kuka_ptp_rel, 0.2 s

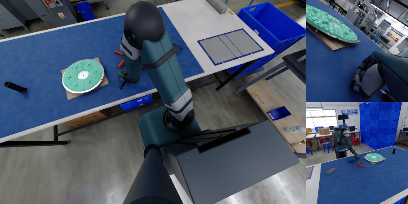R joints -26 30 134 -35 10, 491 236 -1, 15 20 -97, 93 30 21, 0, tips 18 41 106, 19 53 107, 7 45 63. Torso joints 510. Base. Camera -7 155 676, 34 -12 -93, -33 -95 0

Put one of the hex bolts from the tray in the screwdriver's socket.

PTP_REL {A1 -0.30, A2 0.04, A3 -0.44, A4 0.40, A5 0.20}
